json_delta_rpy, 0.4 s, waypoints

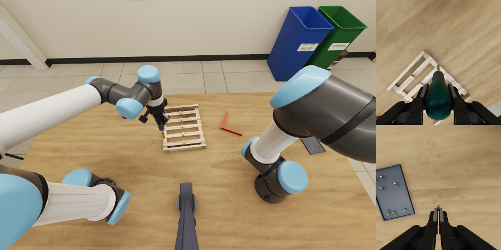R 342 -604 85, -10 0 -100, 8 100 0, 2. L 358 122 192, -1 1 -100, 64 77 0, 37. Camera -91 -2 850, 53 -2 -85, -3 -100 0

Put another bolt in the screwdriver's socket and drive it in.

{"right": {"position": {"x": 15.2, "y": 92.6, "z": 0.5}, "rotation": {"roll": 1.5, "pitch": 13.9, "yaw": -9.1}, "grip": 0.00}, "left": {"position": {"x": 0.0, "y": 0.0, "z": -4.0}, "grip": 0.32}}
